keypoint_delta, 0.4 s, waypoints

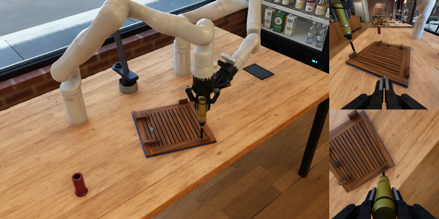R 118 796 1065, 2 100 1, 97 -1 -26, 33. L 192 906 1344, -69 47 -55, -62 -1 78, 2. Camera 1770, -2 61 80, 100 4 0

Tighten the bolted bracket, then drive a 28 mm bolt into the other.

R500497499512501499493500504 L500499499503502499497502505
